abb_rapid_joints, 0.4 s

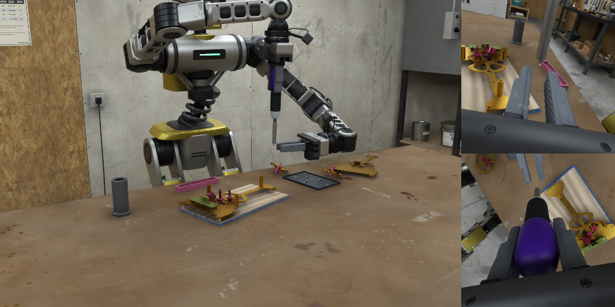R joints 111 3 -95 69 -68 96 -14, 458 31 292, -3 -2 -100, 98 -17 -3, 34. L joints 40 31 -48 67 -41 77 -98, 458 62 116, -17 -98 -1, -98 17 0, 16. Torso joints 373. Base. Camera 1568 -701 450, -85 46 -25, 47 88 -1
T_ROB_R: MoveAbsJ [110.9,3.2,-94.8,69.1,-68.3,96.1,-14.2], vmax, fine, tool0;
T_ROB_R: g_MoveTo 34.0;
T_ROB_L: MoveAbsJ [39.5,31.1,-48.0,67.1,-40.6,77.1,-98.1], vmax, fine, tool0;
T_ROB_L: g_MoveTo 16.0;
Set_torso [373.0];
Set_base [0.0,0.0,0.0];

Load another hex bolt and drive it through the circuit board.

T_ROB_R: MoveAbsJ [110.9,3.2,-94.7,69.1,-68.2,96.1,-14.2], vmax, fine, tool0;
T_ROB_R: g_MoveTo 0.2;
T_ROB_L: MoveAbsJ [39.2,30.5,-48.1,68.1,-40.7,76.0,-97.6], vmax, fine, tool0;
